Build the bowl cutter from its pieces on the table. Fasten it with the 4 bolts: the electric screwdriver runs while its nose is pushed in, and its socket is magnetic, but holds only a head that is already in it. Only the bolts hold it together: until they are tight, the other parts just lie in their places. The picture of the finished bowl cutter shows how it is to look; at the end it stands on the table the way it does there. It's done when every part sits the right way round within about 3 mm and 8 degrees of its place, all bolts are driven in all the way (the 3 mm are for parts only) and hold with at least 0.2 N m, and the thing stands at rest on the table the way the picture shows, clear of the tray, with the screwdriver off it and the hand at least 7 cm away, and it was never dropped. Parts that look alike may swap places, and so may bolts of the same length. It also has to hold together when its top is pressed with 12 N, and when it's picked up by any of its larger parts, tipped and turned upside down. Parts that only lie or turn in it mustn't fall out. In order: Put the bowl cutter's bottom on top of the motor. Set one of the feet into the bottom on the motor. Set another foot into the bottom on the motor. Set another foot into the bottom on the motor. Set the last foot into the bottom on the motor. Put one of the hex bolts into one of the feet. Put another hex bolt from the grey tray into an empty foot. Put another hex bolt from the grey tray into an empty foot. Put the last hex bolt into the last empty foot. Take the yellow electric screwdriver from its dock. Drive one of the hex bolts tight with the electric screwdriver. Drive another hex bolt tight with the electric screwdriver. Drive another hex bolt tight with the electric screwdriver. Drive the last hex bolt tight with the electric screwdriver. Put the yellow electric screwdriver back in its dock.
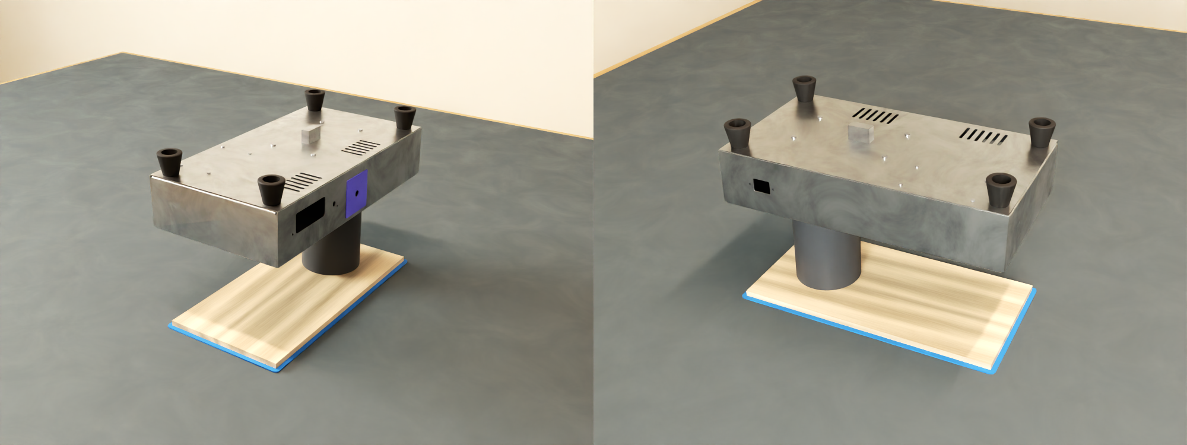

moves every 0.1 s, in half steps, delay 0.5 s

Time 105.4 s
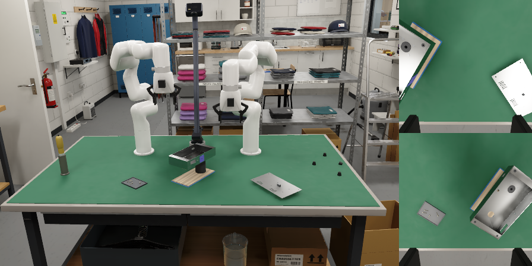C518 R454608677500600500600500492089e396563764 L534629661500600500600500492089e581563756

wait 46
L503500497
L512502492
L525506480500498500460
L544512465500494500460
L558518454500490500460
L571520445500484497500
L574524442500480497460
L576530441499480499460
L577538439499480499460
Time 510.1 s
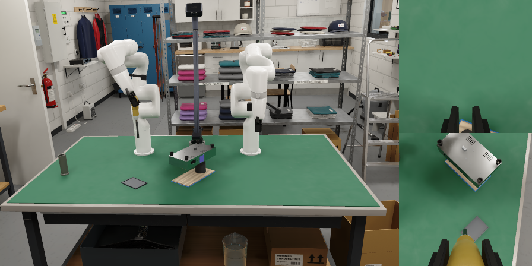C518 R416601665538593502509499400035e406562766 L568639661500600500475500403014e573565767

R396502523500510500500
R397504524500512500500
R399508523500512500500
R393510526501512501500
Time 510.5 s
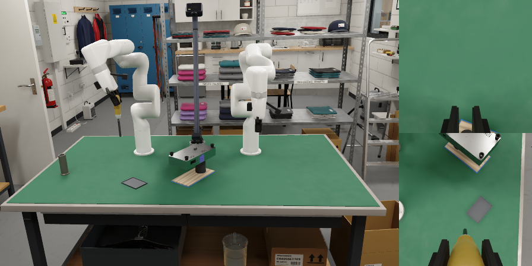C518 R394601670538593500501499400035e405562767 L568639661500600500475500403014e573565767

R394512524501510501500
R394512524500510500500
R394514524500512500500
R397518521500512500500
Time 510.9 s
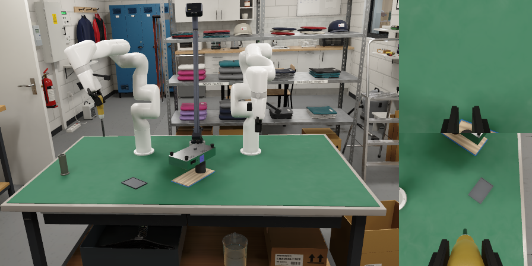C518 R371602675538592496492499400035e403562765 L568639661500600500475500403014e573565767

R399520520500510503500
R400528522501510501500
R400536524500510500500
R410544523500510500500
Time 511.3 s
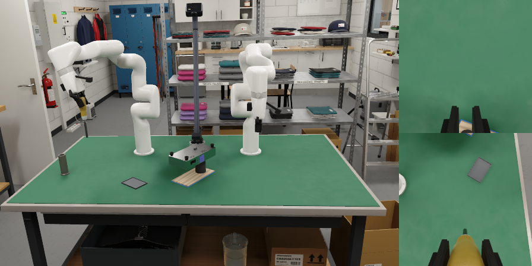C518 R348605680538592493484499401035e399562757 L568639661500600500475500403014e573565767

R423552517500508500500
R449564509
R472580505
R489592502
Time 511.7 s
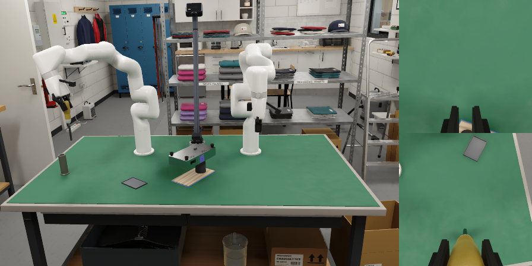C518 R325610684536593491476500403035e392565745 L568639661500600500475500403014e573565767

R501598499
R504598499
R503584497
R501560499
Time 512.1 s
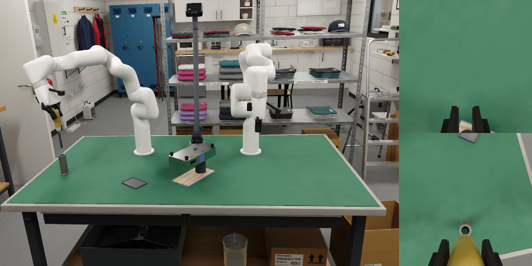C518 R310623687536592489472500404035e384569736 L568639661500600500475500403014e573565767

R503538500
R503522500
hold
hold
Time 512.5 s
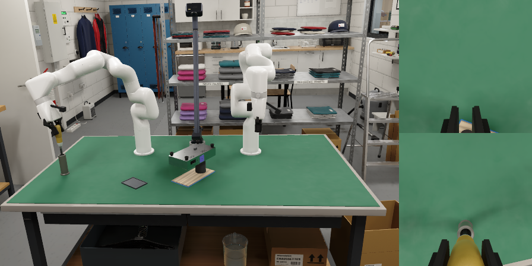C518 R310644688537592489472500404035e384570735 L568639661500600500475500403014e573565767

hold
hold
hold
hold
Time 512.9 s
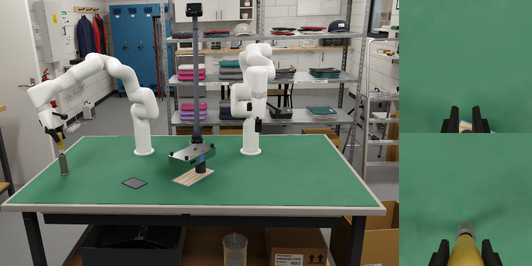C518 R310652688536593489472499404035e383570734 L568639661500600500475500403014e573565767

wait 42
R500504500
R499510499
R499514499
R500512500
R500510503
R500508500
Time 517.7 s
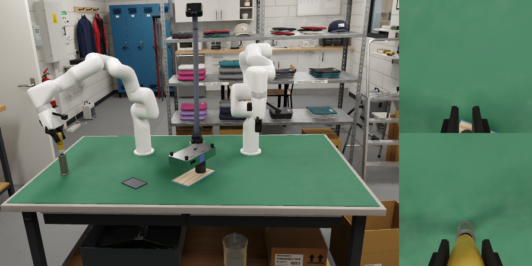C518 R310652688536593489472499404035e384570734 L568639661500600500475500403014e573565767

R500506500
hold
R499500501
hold
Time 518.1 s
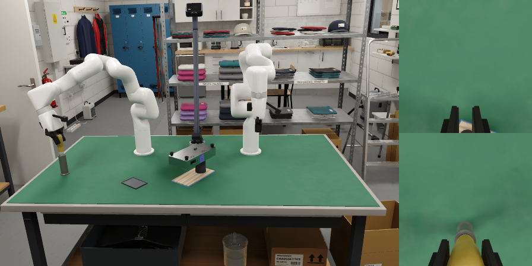C518 R310655687536593489472499404035e383571733 L568639661500600500475500403014e573565767

hold
R500498500
hold
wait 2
R500500500500500500519
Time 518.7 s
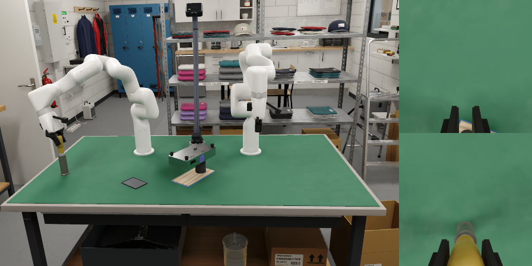C518 R310657688536593489472499404035e383571733 L568639661500600500475500403014e573565767

hold
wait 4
R500496500
R500486500
R500468500
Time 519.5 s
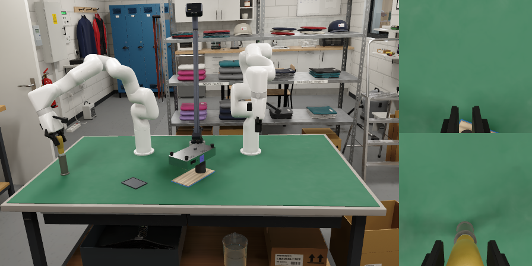C518 R310657687536593489472499404051e383571733 L568639661500600500475500403014e573565767

R500448500
R501434499
R501430499
R501438501
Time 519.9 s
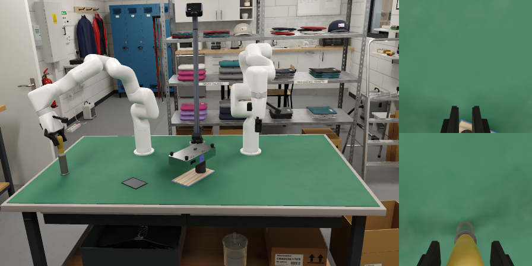C518 R310656688536593489472500404054e383571733 L568639661500600500475500403014e573565767

R500454500
R501474499
hold
R500500500
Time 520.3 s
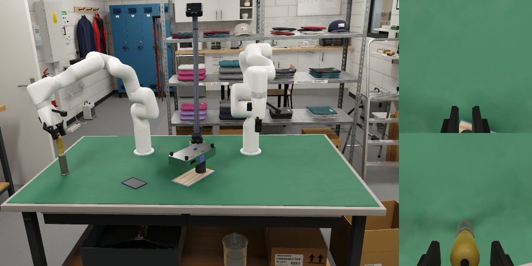C518 R310646687536593489472499404054e384570735 L568639661500600500475500403014e573565767

hold
hold
hold
hold
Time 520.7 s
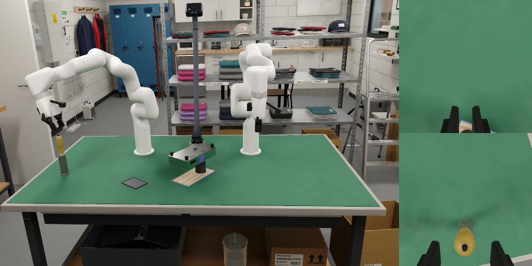C518 R310635687536593489472499404054e384569737 L568639661500600500475500403014e573565767

hold
hold
hold
hold
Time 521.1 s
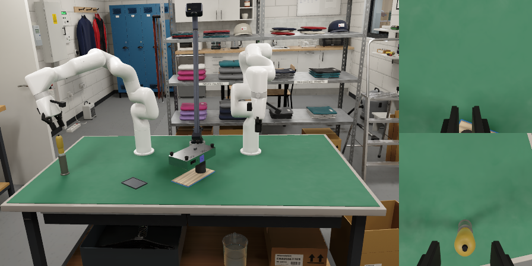C518 R310635687536593489472499404054e384569736 L568639661500600500475500403014e573565767

hold
hold
hold
hold
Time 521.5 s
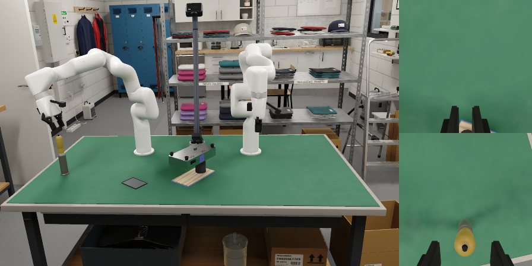C518 R310635687536593489472499404054e384569736 L568639661500600500475500403014e573565767

done
